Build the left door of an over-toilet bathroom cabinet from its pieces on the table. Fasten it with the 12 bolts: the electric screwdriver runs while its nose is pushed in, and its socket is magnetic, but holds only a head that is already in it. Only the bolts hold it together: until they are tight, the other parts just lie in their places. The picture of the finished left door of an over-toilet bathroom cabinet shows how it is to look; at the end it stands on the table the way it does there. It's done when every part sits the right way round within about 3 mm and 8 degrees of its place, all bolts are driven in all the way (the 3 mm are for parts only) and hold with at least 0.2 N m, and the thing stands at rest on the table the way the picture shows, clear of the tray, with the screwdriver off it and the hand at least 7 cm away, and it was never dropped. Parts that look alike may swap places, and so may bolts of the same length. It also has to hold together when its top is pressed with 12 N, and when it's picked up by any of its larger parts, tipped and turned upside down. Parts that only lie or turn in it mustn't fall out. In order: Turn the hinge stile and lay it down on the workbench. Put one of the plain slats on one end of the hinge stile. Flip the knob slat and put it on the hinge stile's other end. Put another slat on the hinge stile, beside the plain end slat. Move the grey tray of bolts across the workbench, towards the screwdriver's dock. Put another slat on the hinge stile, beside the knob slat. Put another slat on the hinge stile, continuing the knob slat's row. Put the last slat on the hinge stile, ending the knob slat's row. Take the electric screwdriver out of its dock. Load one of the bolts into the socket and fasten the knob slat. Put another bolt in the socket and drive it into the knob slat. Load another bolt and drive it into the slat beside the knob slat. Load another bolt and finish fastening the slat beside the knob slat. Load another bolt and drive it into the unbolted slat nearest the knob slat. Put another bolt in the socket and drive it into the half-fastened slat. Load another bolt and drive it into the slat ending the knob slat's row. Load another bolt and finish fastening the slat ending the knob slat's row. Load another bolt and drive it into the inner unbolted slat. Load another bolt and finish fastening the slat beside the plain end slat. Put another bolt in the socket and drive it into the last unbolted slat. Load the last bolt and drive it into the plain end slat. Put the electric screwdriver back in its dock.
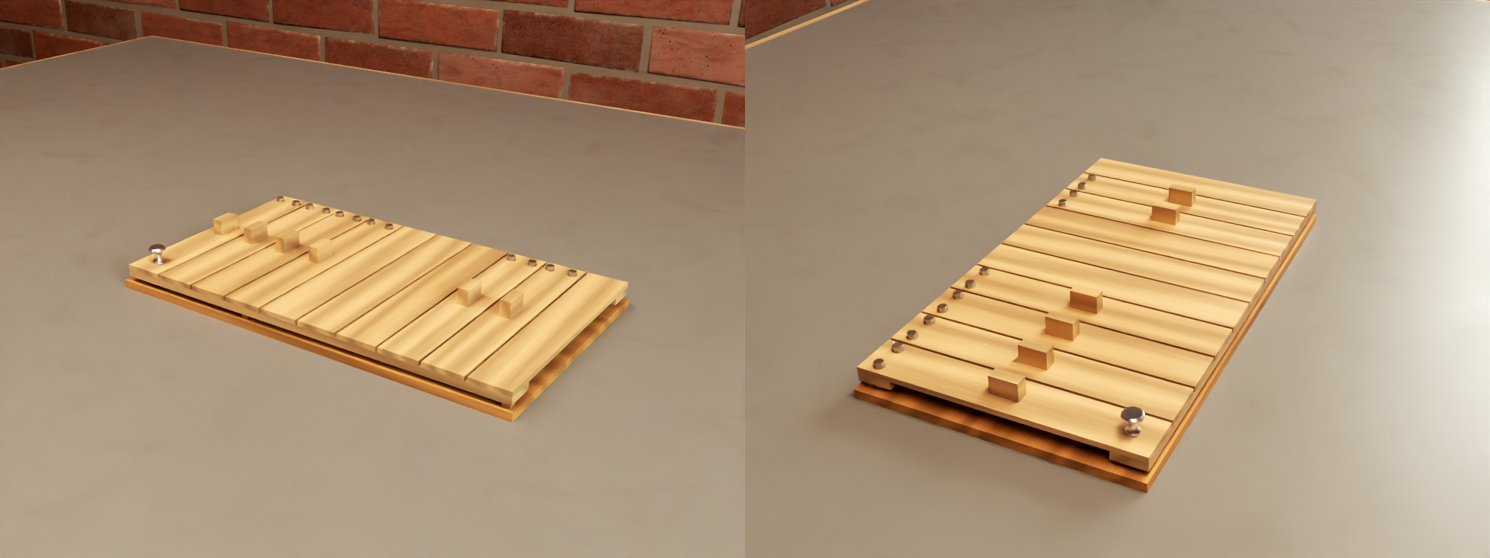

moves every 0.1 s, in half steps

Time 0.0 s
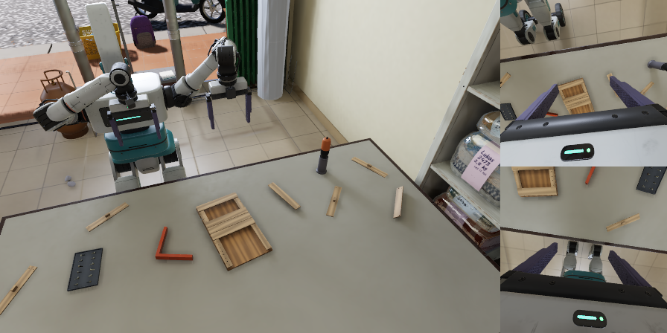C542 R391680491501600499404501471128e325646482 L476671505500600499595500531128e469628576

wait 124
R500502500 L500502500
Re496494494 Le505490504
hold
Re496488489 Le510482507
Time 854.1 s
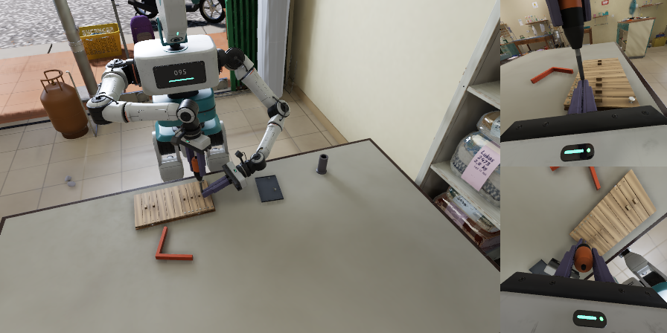C542 R445704472500600499419501559037e371641483 L446735473415525453451499587001e528699573

hold
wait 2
R500498500500486500500
R500496500500466500500
R500496500500452500500
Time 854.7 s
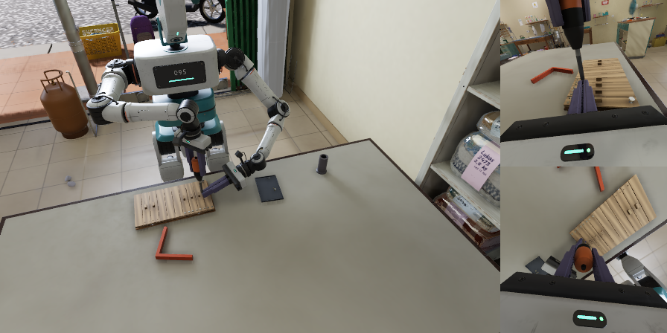C542 R445704472500600499413501549037e371641483 L446735473415525453451499587001e528699573

R499496502500444500500
R500496500500440500500
R500496500500438500500
R500496500500456500500
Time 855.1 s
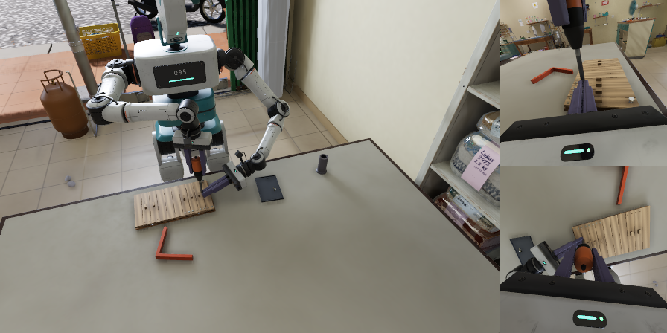C542 R445704472501600499401501512037e371641483 L446735473415525453451499587001e528699573

hold
hold
hold
hold
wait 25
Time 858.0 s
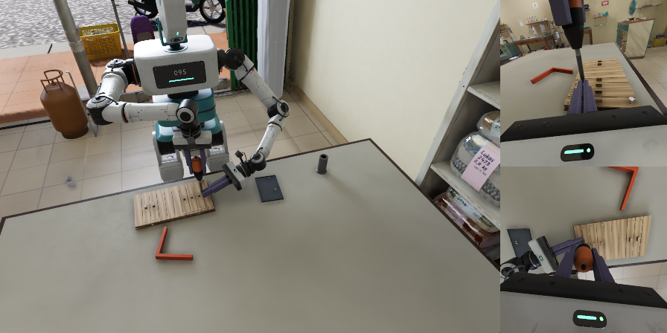C542 R445704472501600499400501499037e371641483 L446735473415525453451499587002e528699573

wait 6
L500502500500500500514
L500502500500500500508
hold
R500498500
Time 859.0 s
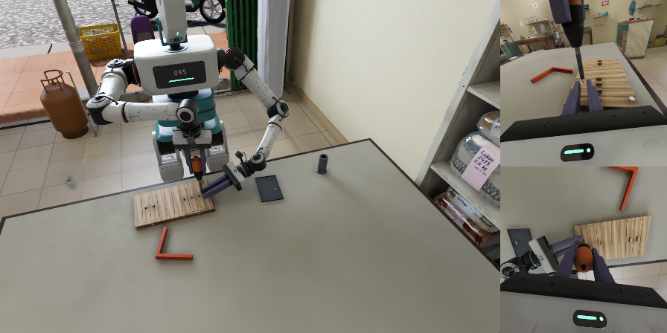C542 R445703472501600499400501499037e371641483 L446735473415525453451499587016e527699573

hold
hold
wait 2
L502498501
L505498504
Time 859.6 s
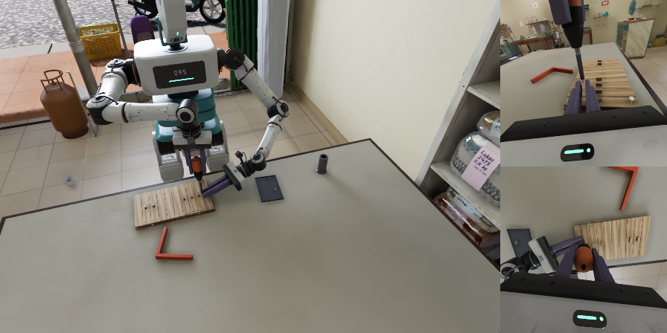C542 R445704472501600499400501499037e371641483 L446735473415525453451499587009e528699573

L514498508501500498500
R498496499500498500500 L528498511504500495500
R491496496 L545498516511498489500
R477496487500496500500 L562500523519498480500
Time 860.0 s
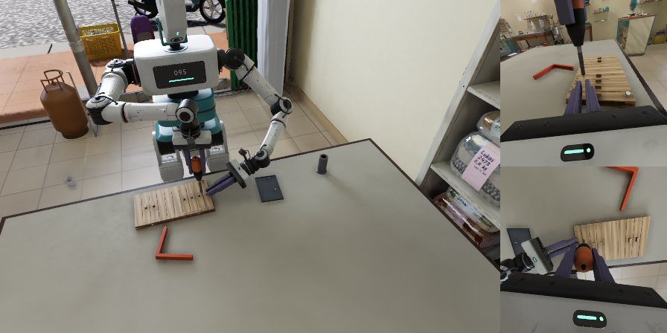C542 R444703472501600499400501498037e370641483 L452735476417530453450498587009e533695575

R461498478500492500500 L577502524526498472500
R445502470500490500500 L590504523534496464500
R432506464500488500500 L598506524538494459500
R426506460500486500500 L600506525539492457500
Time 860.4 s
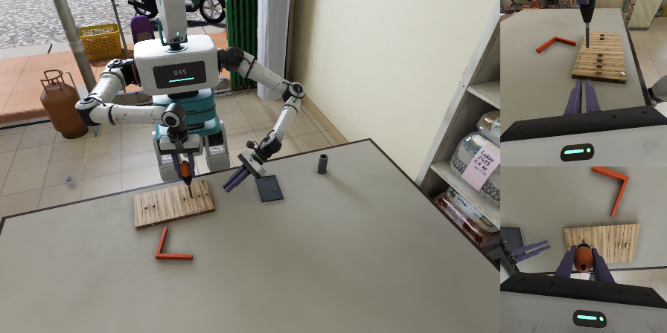C542 R433704465501600499400501490037e359642482 L471735481430561462446491584009e545676574

R423508456499486502500 L598506524539490455500e523430481
R422510454499486502500 L598508524537488455500
R421510456502486501500 L596506523536488454500
R426510460500486500500 L596506523536488454500
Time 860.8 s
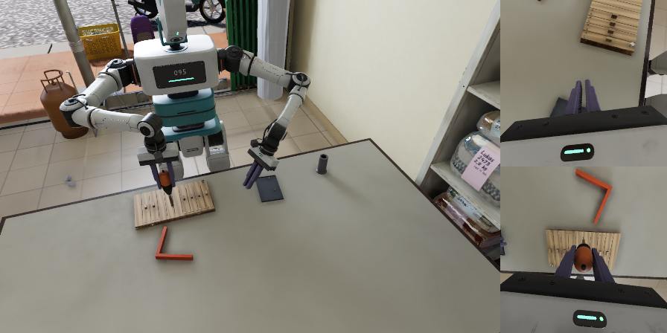C542 R416707456501600500402501479037e346643484 L493737486459588477435489575009e548664570

R435512463500488500500 L594504523534488453500
R449514471499490502500 L592504522531488454500
R463512479499494502500 L586504521528488457500
R480510490 L574510521522490466500
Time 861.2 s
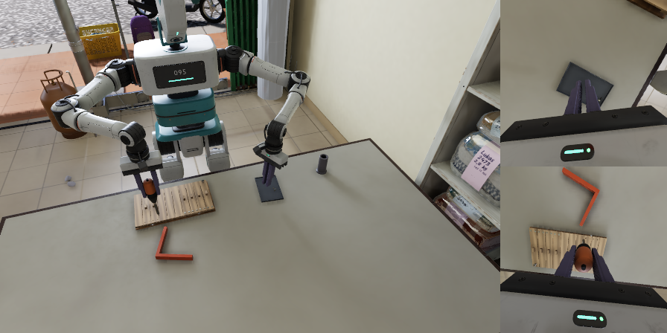C542 R404710449501600500404501472037e338645485 L513737491492600497425496567009e547659562

R491508496 L556516516516494476500
R498506499 L536516508508498486500
L519514506
R502500501 L507510503501500498500
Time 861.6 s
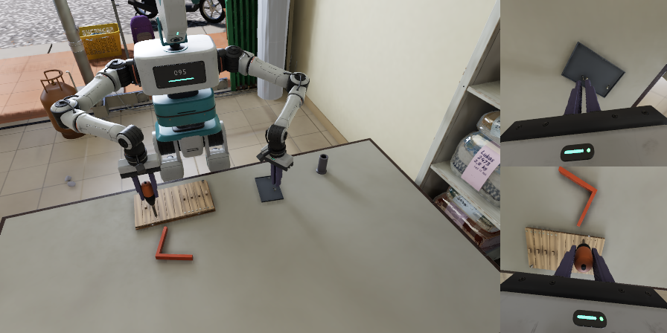C542 R403712448501600500404501472037e338646486 L522740493504600504423501564009e546659560

L502506501
hold
hold
L497500501
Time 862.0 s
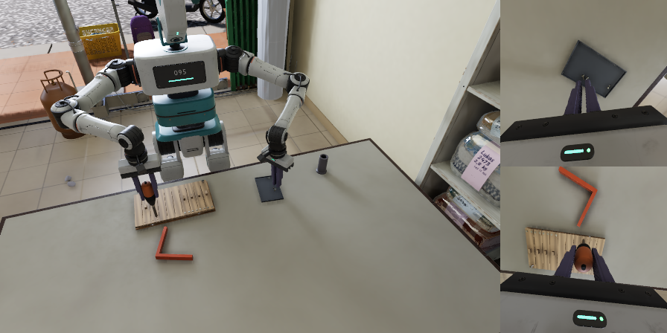C542 R403712448501600500404501472037e338646486 L522741493504600504423501564009e545660560

hold
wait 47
R500498500 L500502500500500500491
R500500500500498500500 L497506497
R501504498 L495512496499500502500
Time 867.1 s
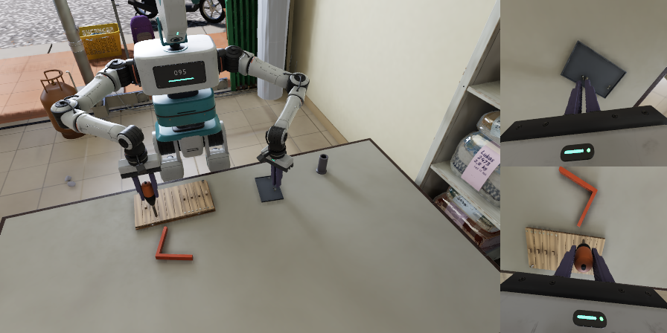C542 R403712448501600500404501471037e338646486 L522742493504600504423501564000e545660560

R501508498 L493516495497500503500
R500508500 L493518495
R500506500 L495514496
R498504499 L497510497
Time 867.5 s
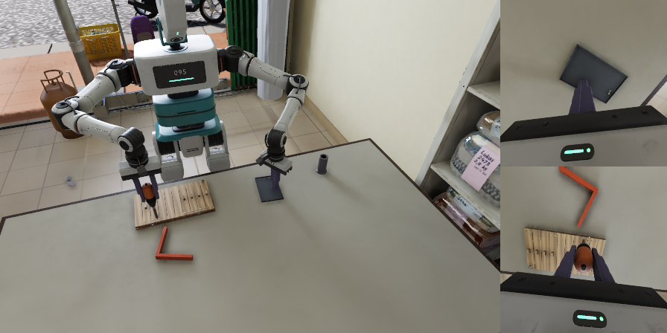C542 R403714448501600500404501471037e338647485 L521745492503600503423500564000e545662559

R498502499 L499508497
R500500500 L498508495
R500500500 L493504491
L491504490
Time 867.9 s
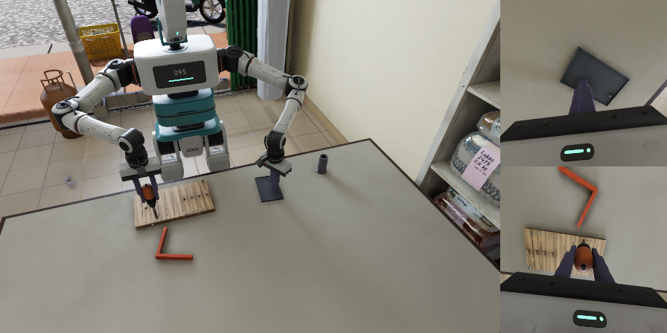C542 R403715448501600500404501471037e338647486 L520746490503600502423501564000e544662558

L492504488
L492504488499500502500
L490504487
L492504488
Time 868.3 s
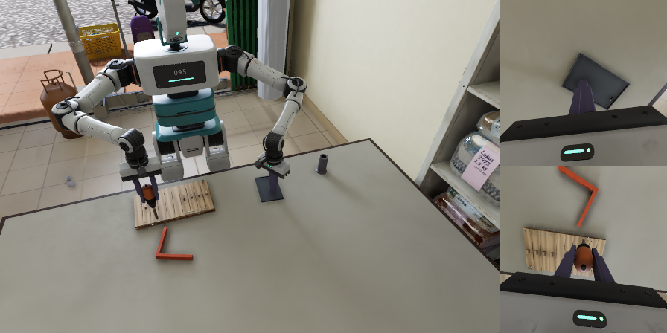C542 R403715448501600500404501471037e338647486 L518746488502600502423500564000e542663555

L492504488
L490504487
L490504487
L491502490500500500514
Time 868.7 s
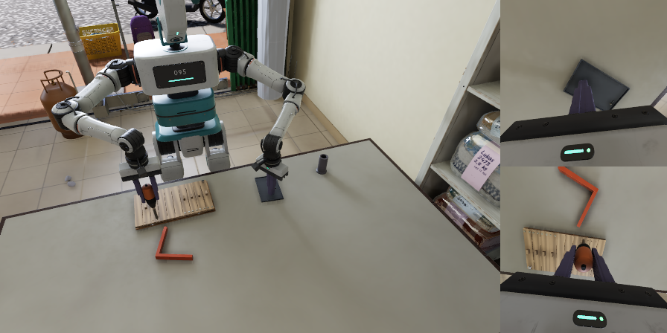C542 R403715448501600500404501471037e338647486 L516746485502600502423500564000e541663553

L496496494500500500509
L500488500501500498500e501488496
L509480510503496497500
L513478520503494497500
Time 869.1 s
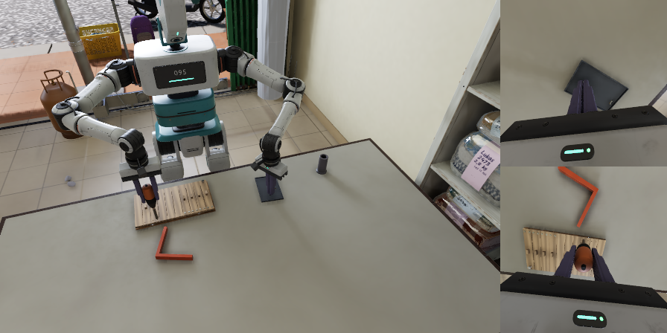C542 R403715448501600500404501471037e338647486 L516744485503600504423500563008e541662552

L513482520503496497500
L509488514503496497500
L505496509
hold
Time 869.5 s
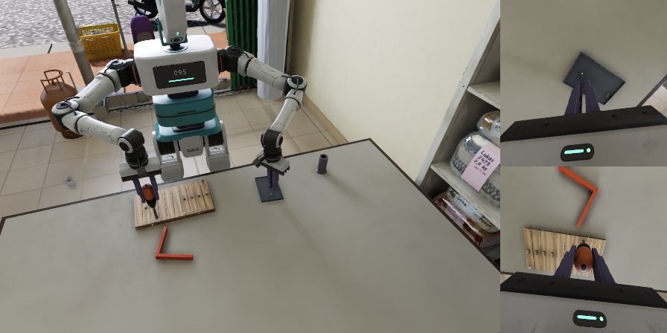C542 R403715448501600500404501471037e338647486 L518741488505600506421501561008e542660554

L500500500
hold
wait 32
L498506499
L497512497503502499500
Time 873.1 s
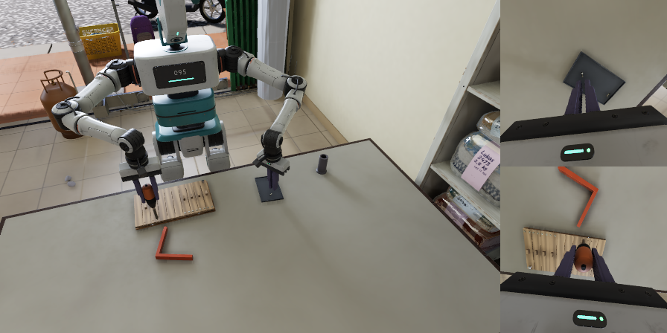C542 R403715448501600500404501471037e338647486 L518742488505600506421501561008e542660554

L494518493
L495522491
L496520494501502498500
L499516497
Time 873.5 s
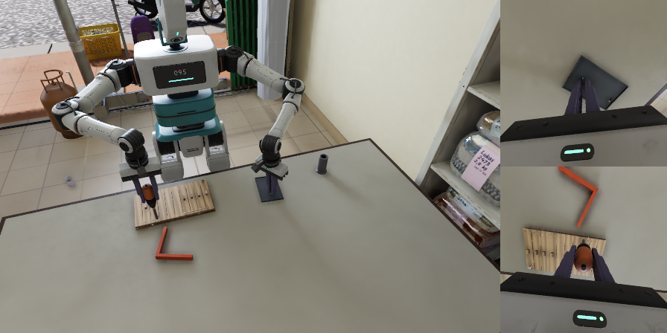C542 R403715448501600500404501471037e338647485 L517746487506600507421500562008e540662551

L500512500
L502510501
hold
L500504500500500500492
hold
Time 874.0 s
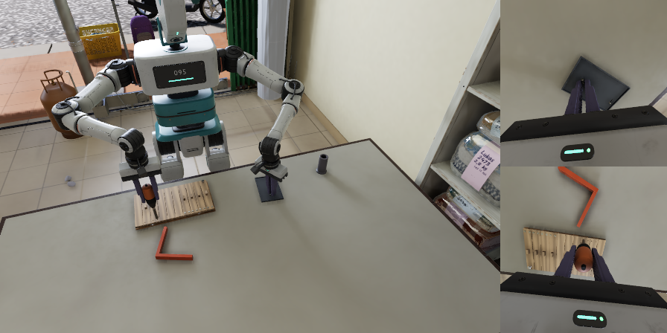C542 R403715448501600500404501471037e338647486 L517748487506600507422500562008e539663550

hold
hold
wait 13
L502502501
R500500500 L502498501
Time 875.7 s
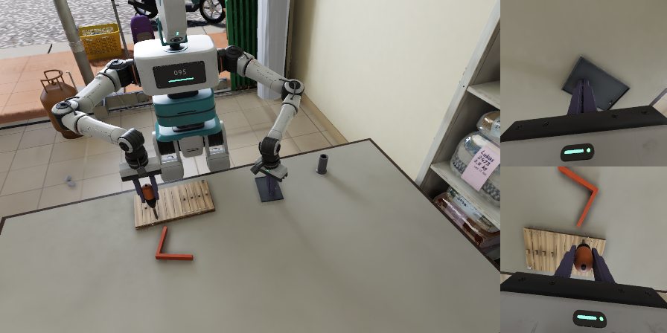C542 R403715448501600500404501471037e338647486 L517748487506600507422500562002e539663550

R500504500 L501490503
R500506500 L499478502
R500506500 L497470501
R499506502 L491466501499500504500
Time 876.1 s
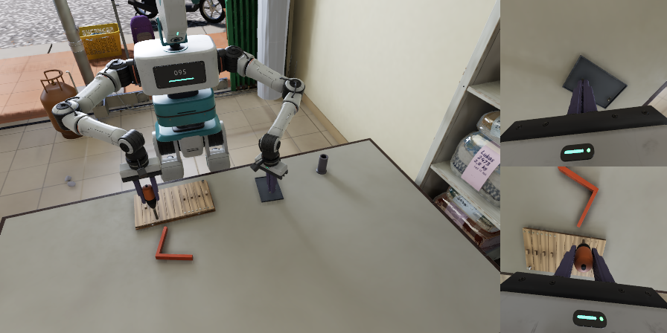C542 R403716448501600500404501471037e338648486 L517744487506600507422501562002e540661551

R499510502 L480464496499502508500
L459470490499508514500
R500510500 L439478484496512520500
R498512499 L420486479491514527500
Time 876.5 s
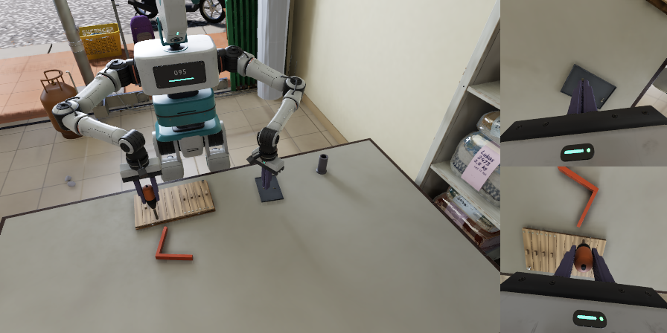C542 R403716448501600499404501471037e338648486 L508737485497600505425494566002e540660551

L408492476490514530500
L405496475489516532500
L406496476487516532500
L408494476486516531500
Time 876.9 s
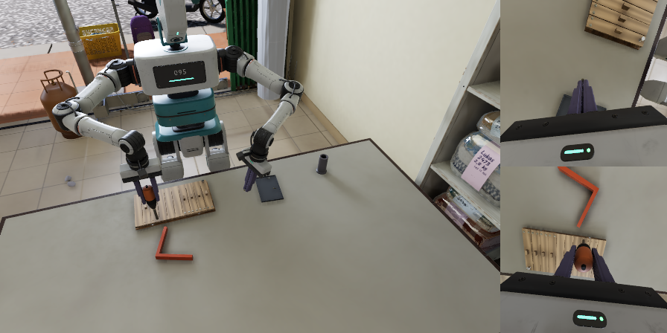C542 R403717448501600500404501471037e338648486 L488736480474597499437484576002e538664549

R499510502 L408492478486516531500
L406490476486514531500
L409490474484514530500
L408494476483514532500
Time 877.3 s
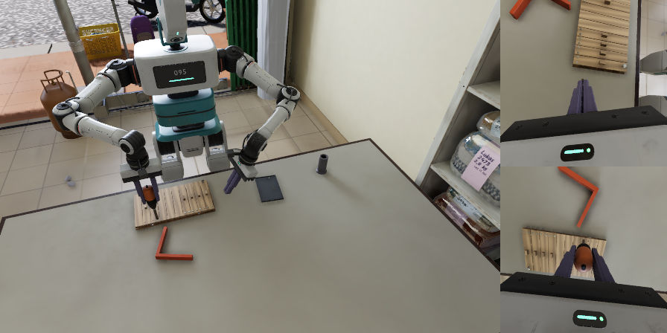C542 R403717448501600499404501471037e338648486 L468733475452587492450480584002e534670547

L408494476481512531500
R500510500 L408490476480512529500e477530493
L407488480480512529500
L409492479480510529500
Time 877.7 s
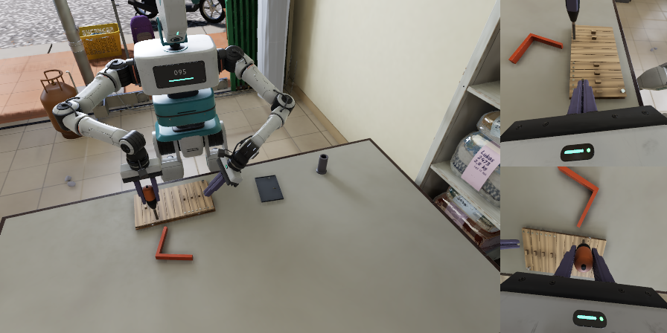C542 R403717448501600499404500471037e338648485 L447731470433573487463483592002e529677545

L410496477480510529500
L408496476477508530500
L409496479478508528500
L413498480480506524500
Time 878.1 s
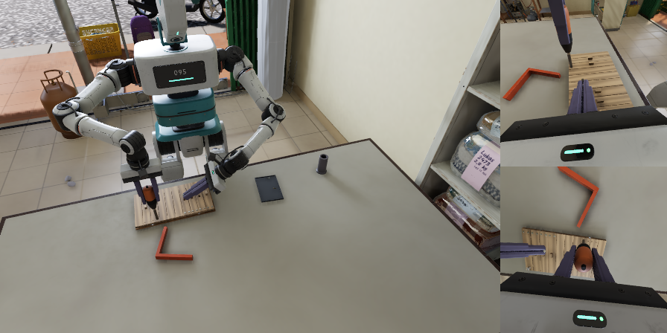C542 R403717448500600499404500471037e338648485 L427730466418554482473491596002e518688543

L418502480480504522500
L426510481485502516500
L434516482492502510500
R498510499 L439520484496500505500
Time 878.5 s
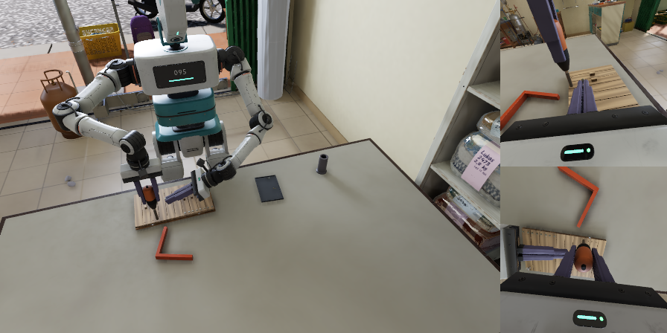C542 R403717448501600499404500471037e338648485 L412732462411541479477498597002e505695541

L443522486
R497510501 L451524489
L459524490
R498510499 L471522493500500500500
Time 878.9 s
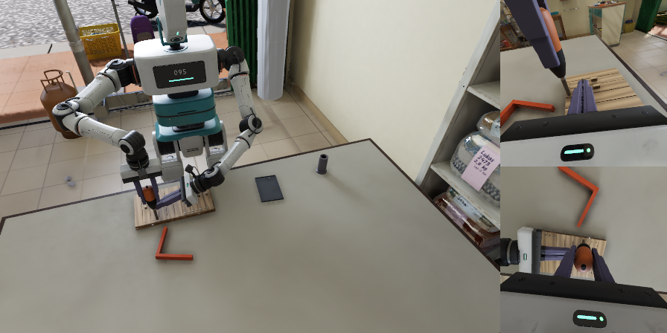C542 R403717448501600499404501471037e338648486 L399737459411540479477499597002e495697538

R498510499 L481520494
L493514497
L498508499
R498510499 L501504498
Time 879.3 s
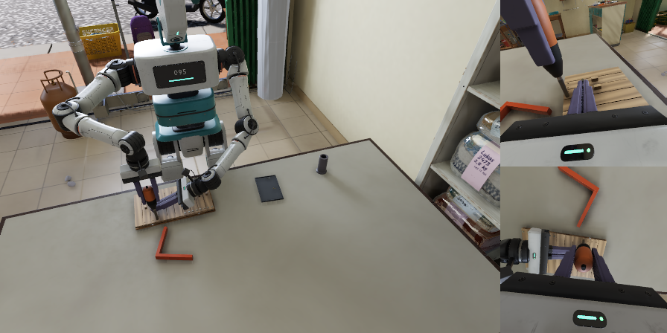C542 R403717448501600500404501471037e338648486 L397740458411540479477499597002e491697537

hold
hold
hold
hold
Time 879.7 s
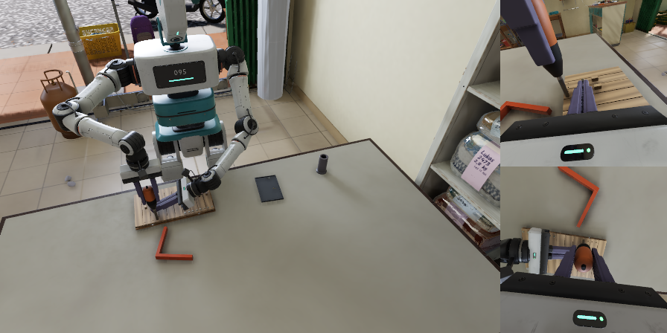C542 R403717448501600500404501471037e338648486 L397740458411540479477499597002e491697537

hold
hold
hold
L501502498
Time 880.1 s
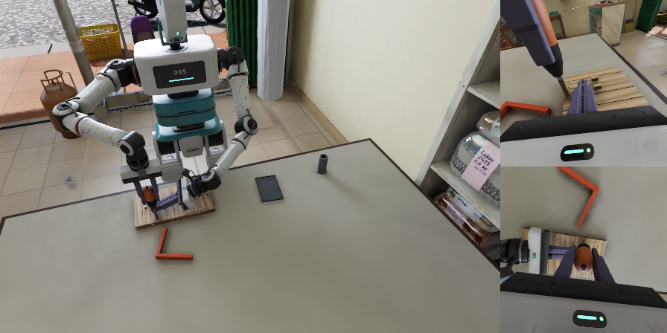C542 R403717448501600500404501471037e338648486 L397740458411540479477499597002e491697537

L501504498
L501506498
L500510500
hold
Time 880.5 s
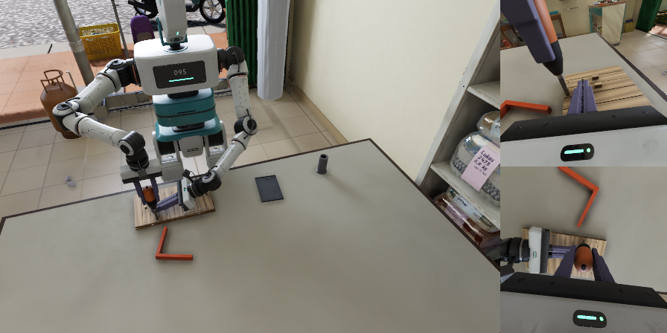C542 R403717448501600500404501471037e338648486 L397741458411540479477499597002e490697537

L498504499
L500506500
hold
hold
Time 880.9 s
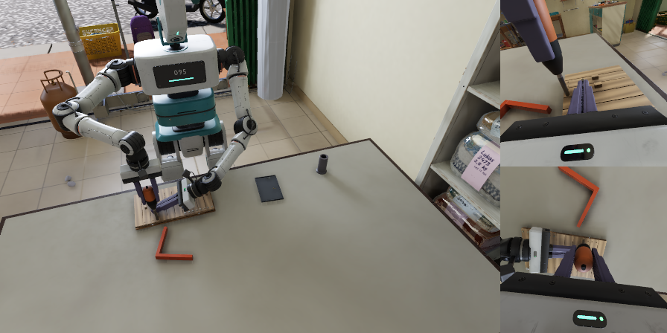C542 R403717448501600500404501471037e338648486 L397741458410539479477499597002e490697537

hold
hold
hold
hold
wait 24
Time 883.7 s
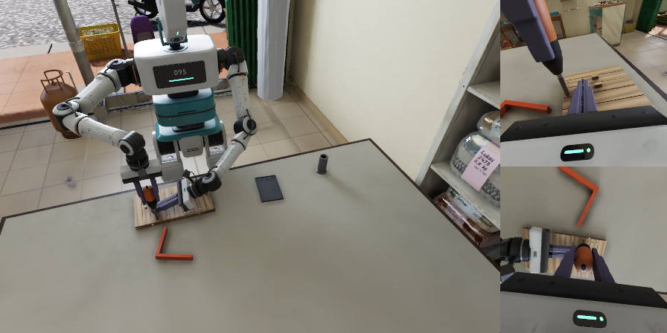C542 R403717448501600500404501471037e338648486 L397741458410539479477499597002e490697537

hold
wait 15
R500506500
R500502500
R500496500
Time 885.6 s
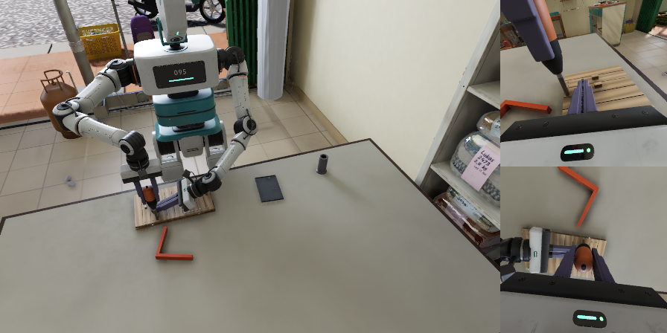C542 R403717448501600500404501471037e338648486 L397741458410539479477499597002e490697537

R500488500
R500478500
R500460500
R502446501
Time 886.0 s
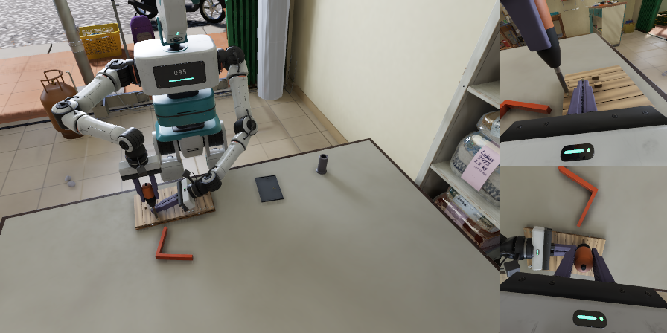C542 R403713448501600500404500471037e338646485 L397741458410539479477499597002e490698537

R511436504 L500502500
R525440512500496500500 L502498501
R541450523500492500500 L508490501
R563464536500488500500 L522484504499496502500
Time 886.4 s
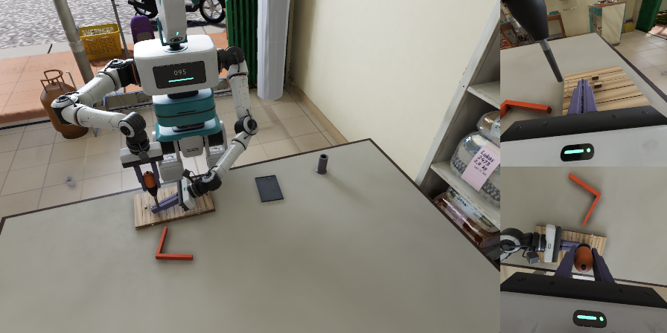C542 R407702450501600499405501469037e341641485 L397741458411540479477499597002e491697537

R579478544500486500500 L542482513499492504500
R584486549500484500500e559486491 L565486521498490506500
R583486550500484500500 L581492528497488507500
R584486549501484498500 L589496531496486509500
